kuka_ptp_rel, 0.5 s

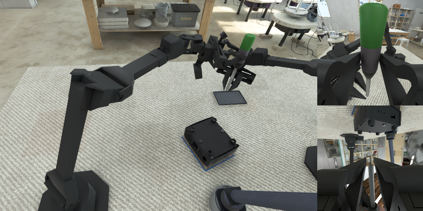R joints 28 39 72 71 106 64, 365 -102 175, -75 63 -19, -64 -76 -1, 14. L joints 48 29 63 81 52 95, 358 -97 324, -17 -98 -14, -99 17 1, 32. Camera -121 261 625, 67 -13 -73, -14 -99 5

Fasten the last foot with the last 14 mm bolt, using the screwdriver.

R: PTP_REL {A1 -1.88, A2 2.05, A3 -2.15, A4 -0.41, A5 2.06, A6 0.11}
R: GRIP(21.7)
L: GRIP(27.5)
